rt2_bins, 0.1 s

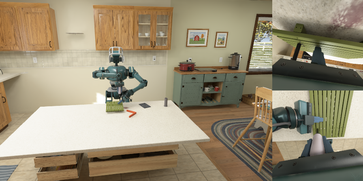R 450 16 947, 1 0 -100, 18 -98 0, 33. L 505 -2 811, -11 -73 -67, 99 -14 0, 0. Base. Camera 2499 -86 1568, -95 14 -29, 15 99 0

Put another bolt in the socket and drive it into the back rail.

0 128 128 128 128 128 128 252 128 128 128 128 128 128 255 128 128 128
